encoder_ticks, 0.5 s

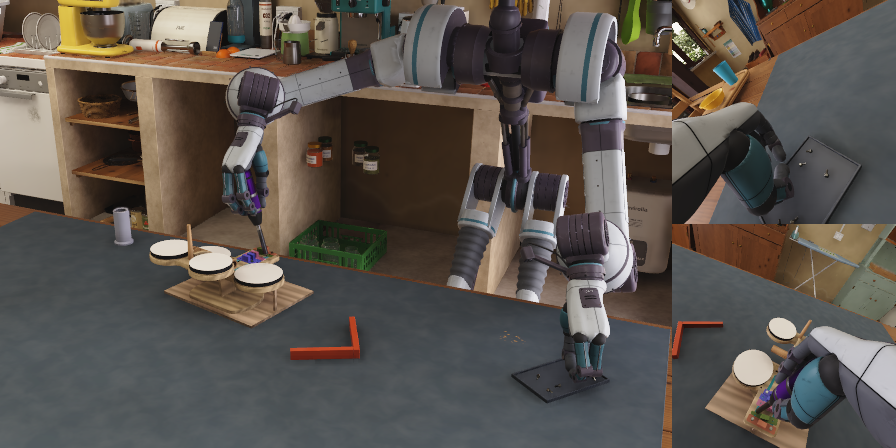R joints 47 69 -12 121 61 -77 47, 639 -399 955, -6 18 -98, 98 -15 -9, 24, tips 20 35 153, 33 78 154, 8 82 154. L joints 46 13 0 108 -3 -90 28, 753 330 789, 4 -2 -100, -88 -47 -3, 0, tips 24 -45 133, 27 -72 135, 8 -54 93. Torso joints 421. Base. Camera 2017 472 1547, -84 -41 -37, -44 90 0
2579,2833,1914,3426,2738,1171,2577,24,20,35,153,33,78,154,8,82,154,2568,2196,2049,3271,2010,1029,2367,0,24,-45,133,27,-72,135,8,-54,93,421,0,0,2048

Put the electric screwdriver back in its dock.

2520,2859,1962,3382,2896,1294,2305,10,22,57,147,33,71,152,8,69,149,2568,2196,2049,3271,2009,1029,2367,0,24,-45,133,27,-71,135,9,-55,93,421,0,0,2048
